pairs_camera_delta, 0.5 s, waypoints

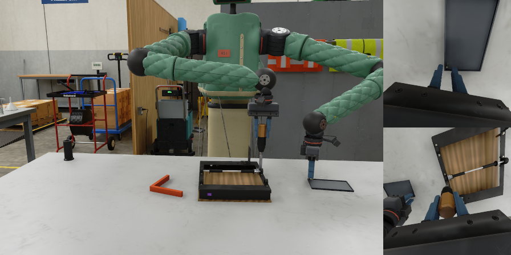R 269 27 1187, 0 98 18, -99 -2 10, 31. L 478 186 1242, 1 98 20, -39 19 -90, 22. Camera 475, 0 -98 -21

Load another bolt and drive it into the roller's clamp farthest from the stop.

R: position x=-1 y=+1 z=-1 rotation rx=+0.2 ry=+0.0 rz=-0.3 grip=-10 | L: position x=+0 y=+0 z=+0
